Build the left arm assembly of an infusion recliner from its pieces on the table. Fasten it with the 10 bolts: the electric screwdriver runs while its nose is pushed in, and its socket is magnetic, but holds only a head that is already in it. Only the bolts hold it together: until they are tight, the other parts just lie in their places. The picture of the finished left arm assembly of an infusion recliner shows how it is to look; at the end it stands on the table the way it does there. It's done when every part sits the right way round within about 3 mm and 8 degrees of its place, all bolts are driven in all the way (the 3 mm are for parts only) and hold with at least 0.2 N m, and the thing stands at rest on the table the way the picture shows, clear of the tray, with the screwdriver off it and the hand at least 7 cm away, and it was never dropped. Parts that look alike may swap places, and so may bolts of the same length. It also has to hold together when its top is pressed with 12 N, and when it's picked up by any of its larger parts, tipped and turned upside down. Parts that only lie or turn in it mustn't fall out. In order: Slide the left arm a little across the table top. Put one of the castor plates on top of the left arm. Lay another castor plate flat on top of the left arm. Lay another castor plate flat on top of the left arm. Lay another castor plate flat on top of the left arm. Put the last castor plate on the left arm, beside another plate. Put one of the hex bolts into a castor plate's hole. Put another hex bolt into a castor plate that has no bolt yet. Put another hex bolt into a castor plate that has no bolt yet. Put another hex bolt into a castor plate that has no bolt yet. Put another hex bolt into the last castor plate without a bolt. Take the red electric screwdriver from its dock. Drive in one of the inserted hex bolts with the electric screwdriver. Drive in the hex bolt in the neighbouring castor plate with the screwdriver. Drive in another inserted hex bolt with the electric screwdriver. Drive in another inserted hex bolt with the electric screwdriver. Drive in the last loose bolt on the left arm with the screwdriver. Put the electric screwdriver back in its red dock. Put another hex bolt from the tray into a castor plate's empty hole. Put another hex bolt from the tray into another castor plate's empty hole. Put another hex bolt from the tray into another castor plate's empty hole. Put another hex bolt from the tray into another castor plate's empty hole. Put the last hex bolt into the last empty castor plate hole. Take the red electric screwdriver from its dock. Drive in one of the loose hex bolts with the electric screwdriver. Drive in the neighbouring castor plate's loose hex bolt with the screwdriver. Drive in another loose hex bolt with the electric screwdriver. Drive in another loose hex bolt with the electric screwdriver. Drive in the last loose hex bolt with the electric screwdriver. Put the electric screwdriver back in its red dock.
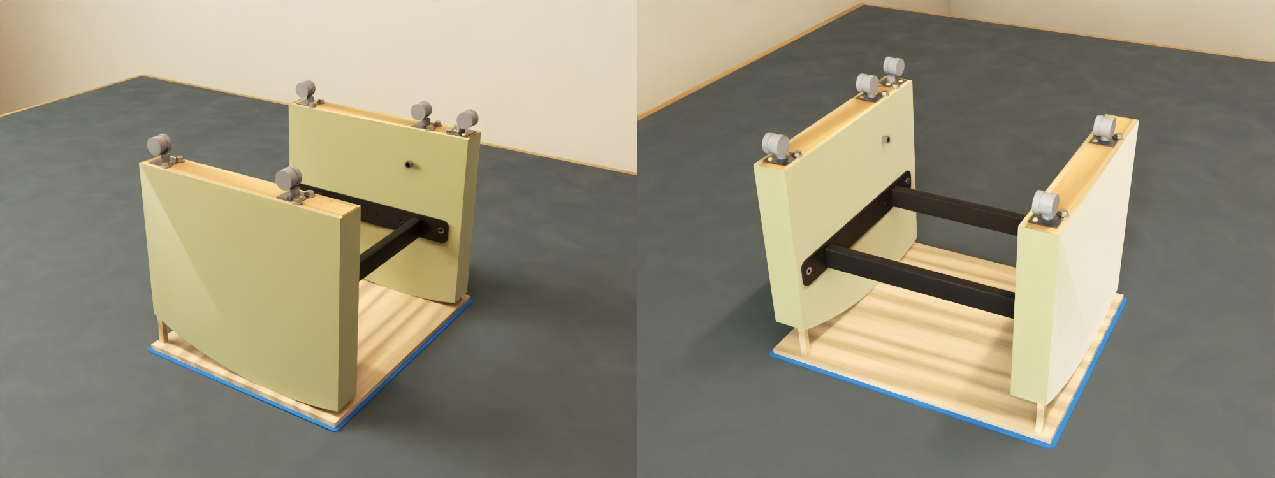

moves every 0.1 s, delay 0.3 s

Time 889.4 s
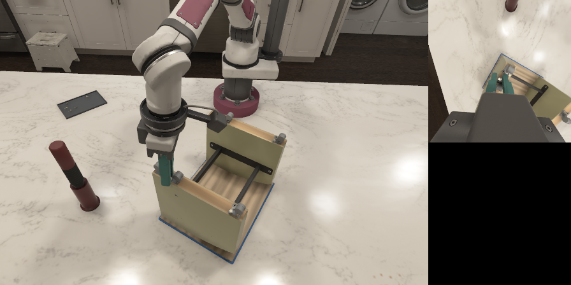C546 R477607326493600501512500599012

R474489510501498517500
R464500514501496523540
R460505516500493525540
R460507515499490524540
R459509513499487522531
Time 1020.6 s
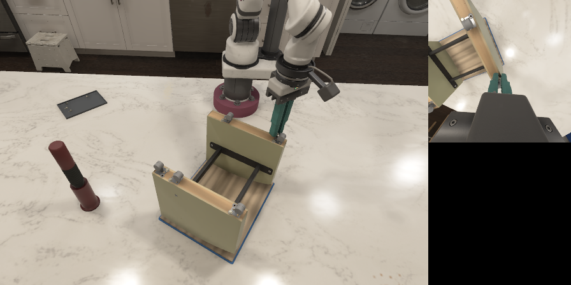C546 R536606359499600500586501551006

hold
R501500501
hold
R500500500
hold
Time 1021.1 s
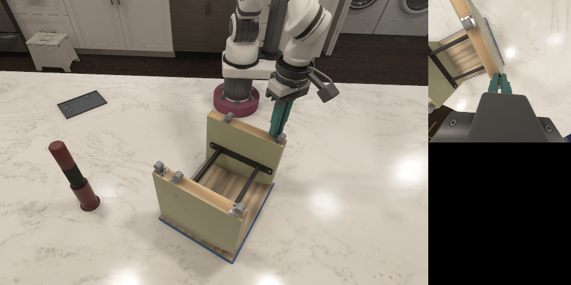C546 R536607359499600500586501551006

R499500499
hold
R500501500
hold
hold
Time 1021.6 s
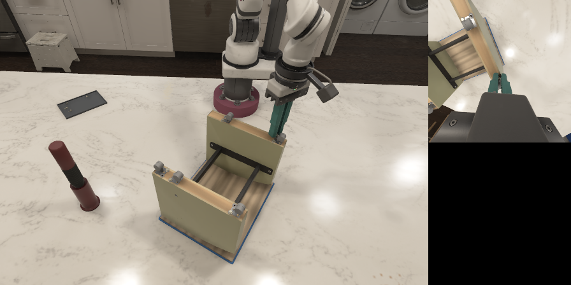C546 R536607359500600500586500552006

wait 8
R500501500
R501502500
hold
R500501500
hold
R500502500
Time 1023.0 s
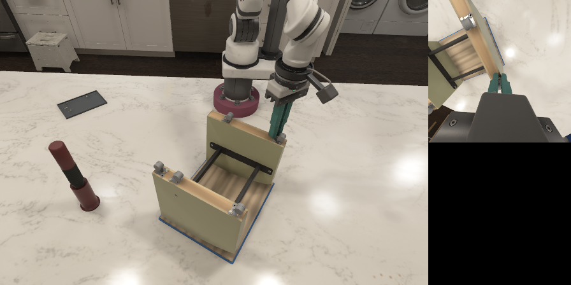C546 R536608359499600500586501551006

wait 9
R500501500
R500501500500500500515
R500501500500500500509
hold
hold
hold
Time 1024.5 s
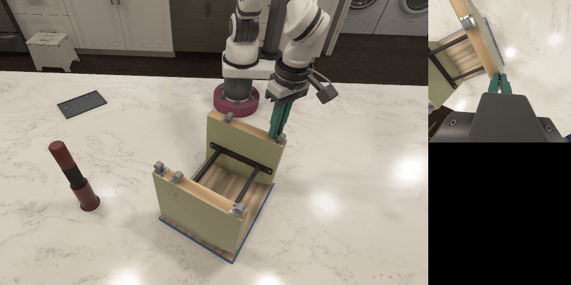C546 R536608359499600500586501551007

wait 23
R499497500
R499491501
R496483504
R490476507500498500500
R480476510501495500500
R467483515501492500500
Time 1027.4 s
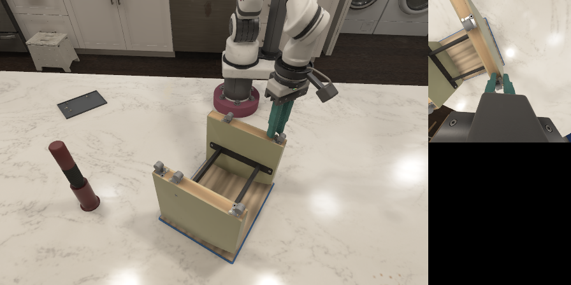C546 R536606359500600500586501551015

R457491519500489501500
R453495520500488501500
R452499521500487501500
R450504522500487501500
R449507522501487502500
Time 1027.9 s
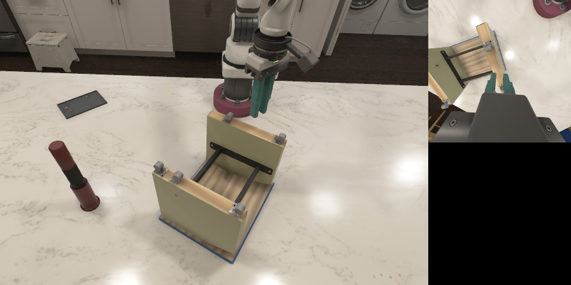C546 R522596366500600499579500561015

R451508522501487502500
R453509522501487502503
R454510521500488502500
R455511521500488502500
R453511520500487502496
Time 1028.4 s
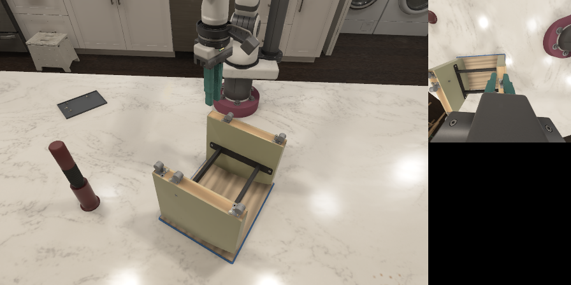C546 R497598377501600498563501578015

R452511520501487502500
R451510520501487502500
R451510520501487503500
R451512521500488503500
R452513522500488502500
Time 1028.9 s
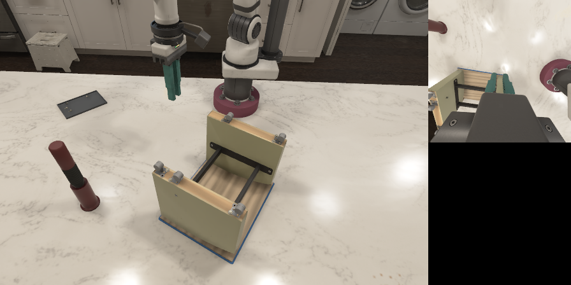C546 R473603388501600497544502590014

R452513522501487502500
R452513522501487503500
R452514522501487503500
R452516521500487503500
R453518520500487502500
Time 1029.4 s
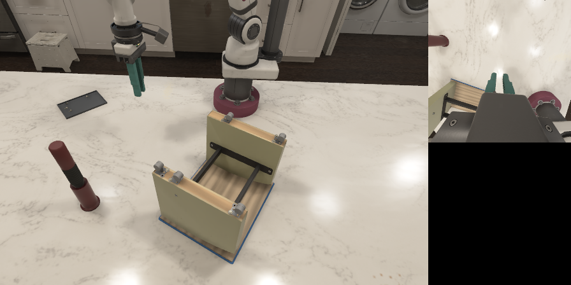C546 R447609399500600496522503598014

R453518520501488502500
R452518518501488503500
R452517518501488503500
R453517518501488503500
R454518519500488503500
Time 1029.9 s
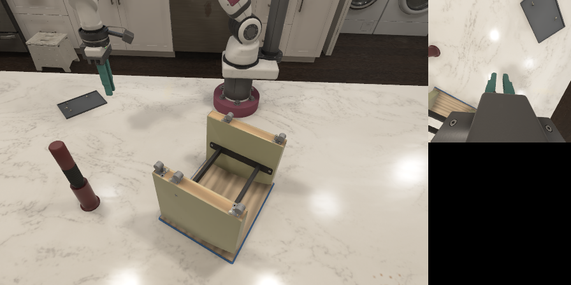C546 R423618411499600496498504600014

R456520520500488503500
R457521520501489502500
R458521518501490502500
R461522516501490503500
R465524514501491503500
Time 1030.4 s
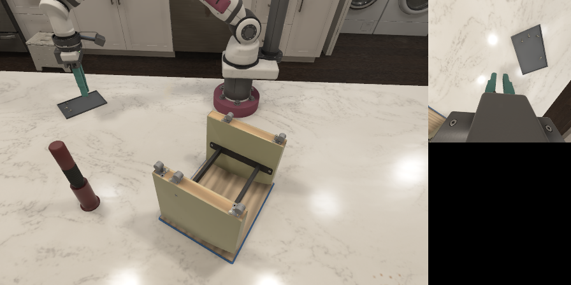C546 R399627421498600496476503597014

R471525512501493502500
R478526508500494502500
R486523505
R493519504
R497514502500499501500
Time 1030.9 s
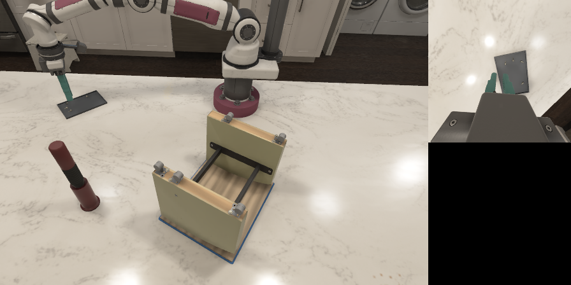C546 R380639429497600497460501592014

hold
hold
hold
hold
hold
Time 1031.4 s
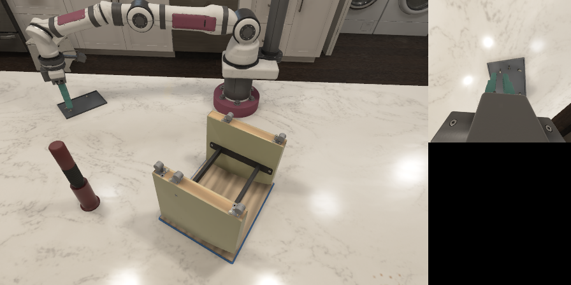C546 R377647431496600497457501590014

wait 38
R500502501
R500504501
R500508500500501500500
R500511500
R500510500
R500507501
